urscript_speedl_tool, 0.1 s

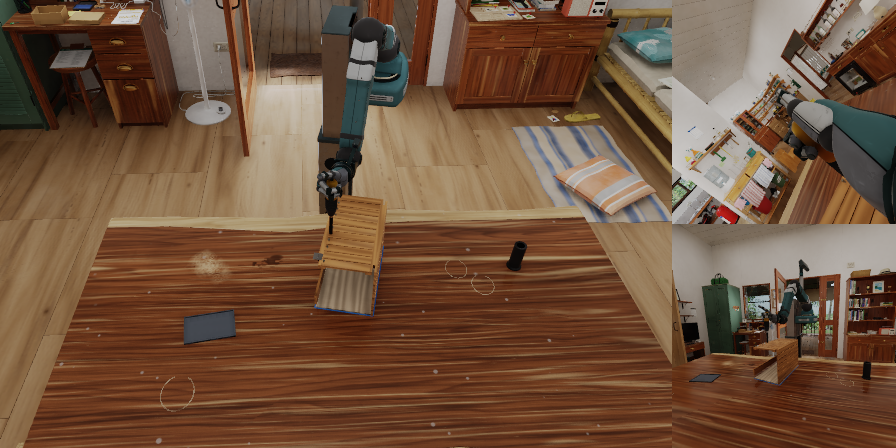R 22 892 1036, 38 -8 -92, -92 -5 -38, 0, tips 69 93 79, 22 36 73, 5 31 64. Base. Camera 1282, 1 69 73, 100 -1 0

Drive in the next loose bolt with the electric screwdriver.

speedl(in_tool([0.000, 0.000, 0.000, 0.00, 0.00, 0.00]), a=5)
rq_move(255)
set_thumb([0.000, 0.000, 0.000])
set_index([0.000, 0.000, 0.000])
set_middle([0.000, 0.000, 0.000])
set_base([0.000, 0.000, 0.00])
